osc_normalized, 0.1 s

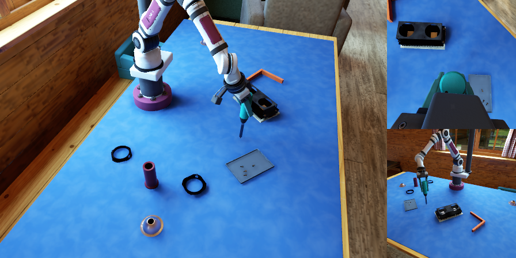R 429 -113 148, 30 32 -90, 72 -69 0, 33. Camera 486 -901 814, -22 67 -71, 95 31 0

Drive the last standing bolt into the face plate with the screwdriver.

[-0.002, 0.006, 0.064, 0.000, 0.000, 0.013, 1.00]
